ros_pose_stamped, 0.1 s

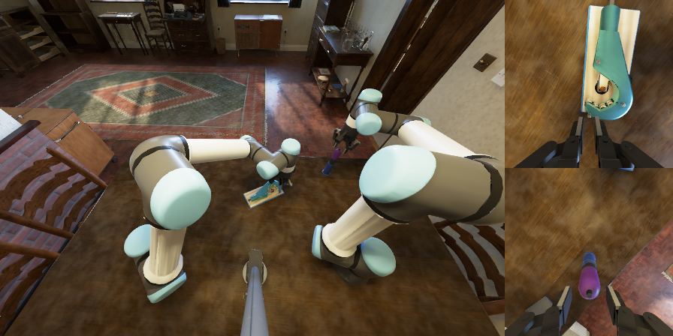R 570 -418 228, 0 0 -100, 77 64 0, 49. L 409 -121 97, 1 -1 -100, 83 56 1, 14. Camera -85 5 857, 61 4 -79, 6 -100 0
right_pose: {position: {x: 0.5705, y: -0.4177, z: 0.2284}, orientation: {x: -0.423, y: -0.906, z: 0.001, w: 0.001}}
right_gripper: {position: 0.0485}
left_pose: {position: {x: 0.4087, y: -0.1210, z: 0.0974}, orientation: {x: 0.467, y: 0.884, z: -0.001, w: 0.007}}
left_gripper: {position: 0.0140}

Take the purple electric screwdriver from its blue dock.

right_pose: {position: {x: 0.5709, y: -0.4163, z: 0.2032}, orientation: {x: -0.423, y: -0.906, z: 0.001, w: 0.000}}
left_pose: {position: {x: 0.4076, y: -0.1217, z: 0.1191}, orientation: {x: 0.467, y: 0.884, z: 0.000, w: 0.007}}
